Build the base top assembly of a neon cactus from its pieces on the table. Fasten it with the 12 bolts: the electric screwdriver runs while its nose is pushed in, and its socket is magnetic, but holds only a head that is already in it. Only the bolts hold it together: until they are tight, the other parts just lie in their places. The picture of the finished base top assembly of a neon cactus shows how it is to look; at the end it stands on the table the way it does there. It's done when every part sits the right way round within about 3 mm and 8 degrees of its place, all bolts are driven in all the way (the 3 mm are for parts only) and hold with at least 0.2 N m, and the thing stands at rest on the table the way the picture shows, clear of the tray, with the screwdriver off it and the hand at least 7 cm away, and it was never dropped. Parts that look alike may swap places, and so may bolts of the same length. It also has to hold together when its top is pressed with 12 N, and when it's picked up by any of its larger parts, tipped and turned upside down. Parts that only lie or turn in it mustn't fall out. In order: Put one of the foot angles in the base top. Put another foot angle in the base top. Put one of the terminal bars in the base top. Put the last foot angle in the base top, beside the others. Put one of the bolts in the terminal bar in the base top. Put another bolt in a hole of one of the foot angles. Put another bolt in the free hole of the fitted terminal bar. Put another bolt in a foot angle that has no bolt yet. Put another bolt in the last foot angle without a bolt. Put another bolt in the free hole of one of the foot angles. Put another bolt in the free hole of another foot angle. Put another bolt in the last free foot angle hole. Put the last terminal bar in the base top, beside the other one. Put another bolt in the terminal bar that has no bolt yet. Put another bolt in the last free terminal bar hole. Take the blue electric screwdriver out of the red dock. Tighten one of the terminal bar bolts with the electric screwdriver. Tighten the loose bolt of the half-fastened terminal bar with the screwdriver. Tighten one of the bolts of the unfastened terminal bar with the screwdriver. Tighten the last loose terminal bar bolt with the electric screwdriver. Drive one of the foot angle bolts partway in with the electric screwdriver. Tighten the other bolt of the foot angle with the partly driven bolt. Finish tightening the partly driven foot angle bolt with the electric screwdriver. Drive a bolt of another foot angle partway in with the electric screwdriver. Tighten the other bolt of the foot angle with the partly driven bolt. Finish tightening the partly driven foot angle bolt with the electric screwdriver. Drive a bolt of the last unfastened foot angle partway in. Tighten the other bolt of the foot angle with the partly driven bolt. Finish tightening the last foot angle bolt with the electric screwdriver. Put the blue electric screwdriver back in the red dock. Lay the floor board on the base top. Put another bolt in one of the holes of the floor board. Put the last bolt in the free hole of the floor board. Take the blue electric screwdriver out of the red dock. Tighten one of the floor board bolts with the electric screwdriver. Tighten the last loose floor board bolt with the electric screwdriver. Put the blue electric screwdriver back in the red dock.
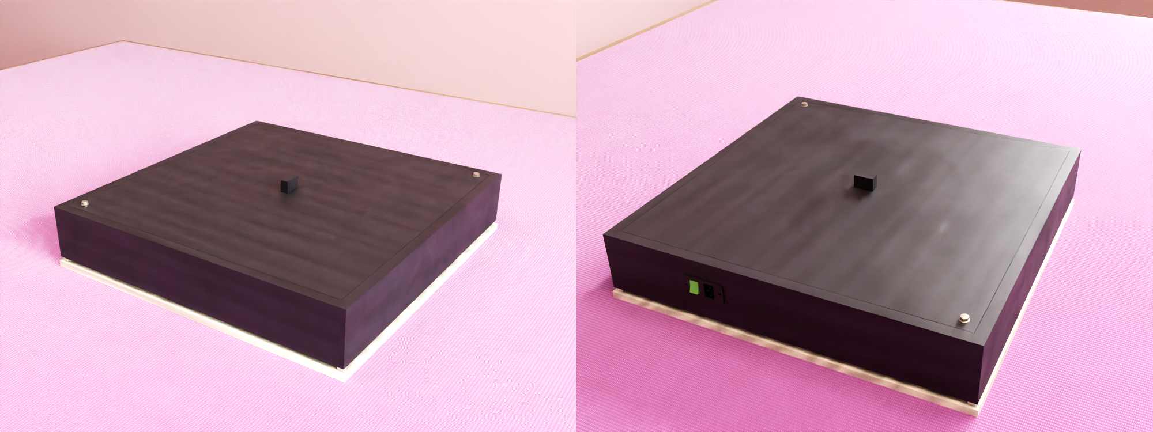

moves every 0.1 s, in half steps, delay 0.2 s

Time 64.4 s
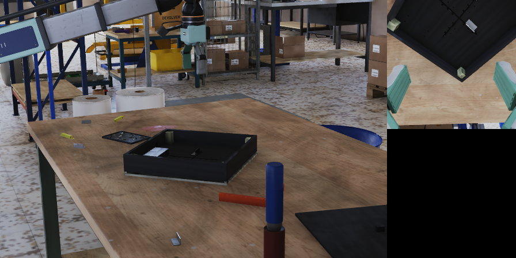C514 R499574709500600501462499593096e475523709

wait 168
R500496500
R500486500
R500470500
R500452500
R500434500e500434500
R500422500e500418500
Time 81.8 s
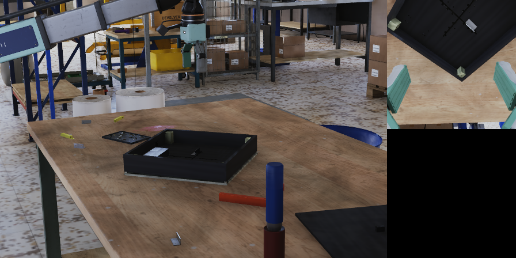C514 R499572709500600501462499593096e475521709

R500414500e500408500
R500416500e500408500
R500420500e498412499
R500430500e498420499
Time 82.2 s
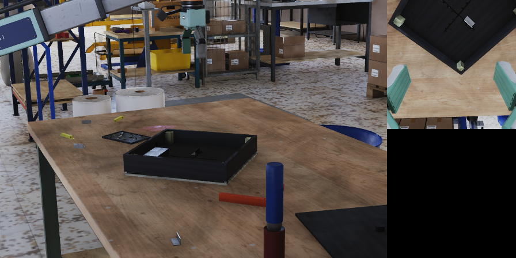C514 R499561709500600501462499593096e475511709

R500446500e498436499
R500466500e498456499
hold
hold
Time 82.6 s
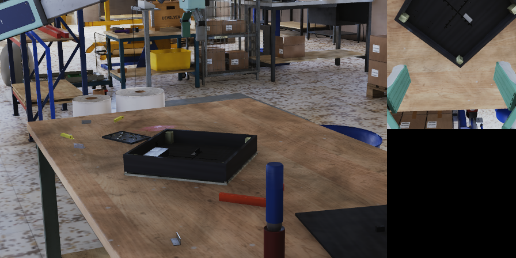C514 R499550709500600501462499593096e475500709

hold
hold
hold
hold
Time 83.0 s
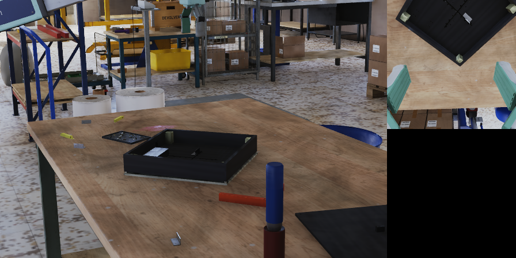C514 R499548709500600501462499593096e475498709

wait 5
R500498500
R500492500
R500486496
R501482487
R499484469499500502491
R497490448
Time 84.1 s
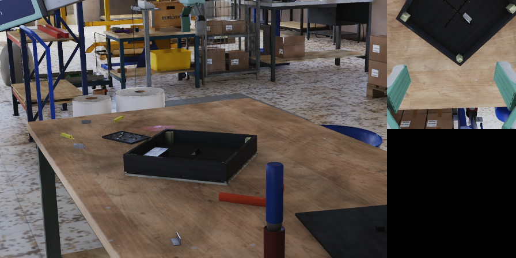C514 R499547709500600501462499593096e475497709

R495498424499500502482
R490508400498500503500
R488516383498502503492
R487522373497502505500
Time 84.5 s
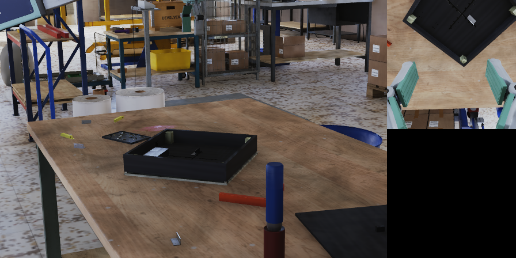C514 R499545703500600500462500593077e475495703

R487526369497502505493
R487530364
R488532362497500505493
R488536360497500505500
